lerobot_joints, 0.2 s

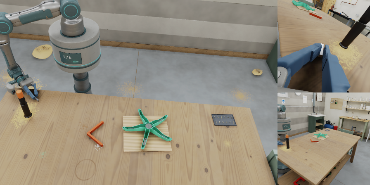R joints 68 94 86 63 73 -4, 354 -231 20, 63 72 -29, 77 -64 6, 8. Torso joints 368. Base. Camera 1512 493 1283, -71 -1 -70, -7 100 6
{"j1.pos": 67.8, "j2.pos": 93.7, "j3.pos": 86.3, "j4.pos": 63.4, "j5.pos": 72.8, "j6.pos": -4.0, "grip.pos": 9, "t1.pos": 368.1, "forward.pos": 0.0, "left.pos": 0.0, "turn_left.pos": 0.0}

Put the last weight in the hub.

{"j1.pos": 67.8, "j2.pos": 93.3, "j3.pos": 86.7, "j4.pos": 63.4, "j5.pos": 72.9, "j6.pos": -4.0, "grip.pos": 0, "t1.pos": 368.1, "forward.pos": 0.0, "left.pos": 0.0, "turn_left.pos": 0.0}
